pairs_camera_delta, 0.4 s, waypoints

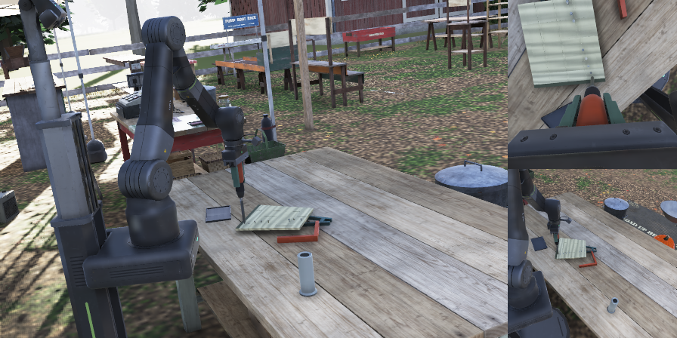R -51 43 1940, 12 96 27, -35 29 -89, 36. Base. Camera 740, -11 -96 -27

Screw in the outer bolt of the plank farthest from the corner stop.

position x=+0 y=+1 z=+1 rotation rx=-0.1 ry=+0.0 rz=+0.1 grip=-36 | base forward=+0 left=+0 turn_left=+0.0
